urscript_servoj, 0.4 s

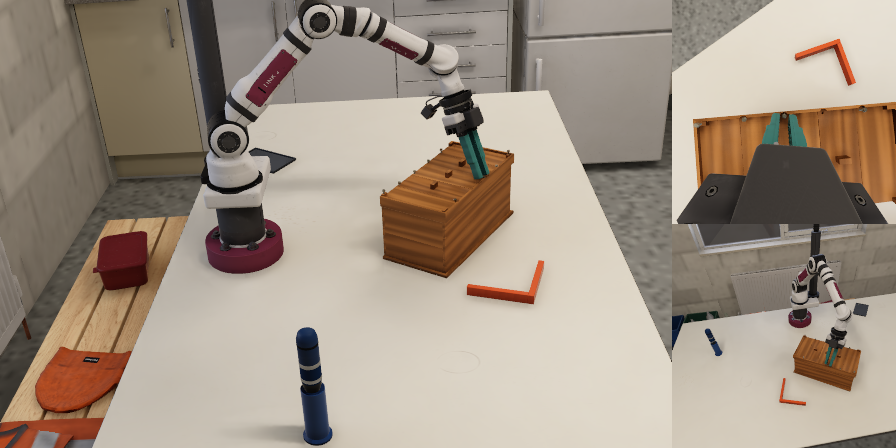R joints -12 38 85 -41 55 57, 521 31 163, 30 -27 -92, -67 -74 0, 12. Camera 363 -1603 975, -8 87 -49, 100 5 -8
servoj([-0.2137, 0.6562, 1.4772, -0.7206, 0.9550, 0.9907])
rq_move(216)

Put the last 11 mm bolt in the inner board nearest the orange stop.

servoj([-0.2153, 0.6417, 1.4639, -0.7187, 0.9854, 0.9665])
